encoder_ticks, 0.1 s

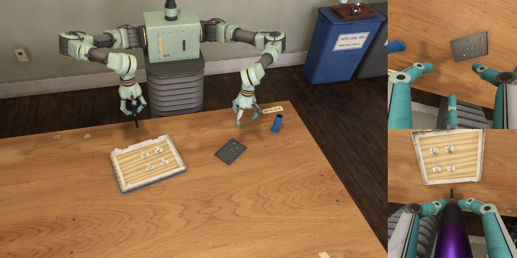R joints 120 45 -109 103 -103 107 -48, 476 -243 263, 0 1 -100, -37 -93 0, 25, tips 0 -21 144, 17 10 144, -17 10 144. L joints 105 43 -105 93 -111 103 -22, 529 253 178, -1 0 -100, 78 -63 -1, 86, tips 0 51 147, 44 -25 146, -44 -26 147. Torso joints 300. Base. Camera 1464 -190 1165, -67 15 -73, 20 98 2
3416,2558,812,3220,877,3268,1503,25,0,-21,144,17,10,144,-17,10,144,3246,2533,857,3108,786,3220,1793,86,0,51,147,44,-25,146,-44,-26,147,300,0,0,2048

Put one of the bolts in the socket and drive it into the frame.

3451,2631,774,3222,857,3295,1417,10,0,-1,134,-15,-7,119,15,-5,120,3210,2496,873,3067,769,3210,2072,77,0,46,146,37,-21,145,-37,-21,146,298,0,0,2048
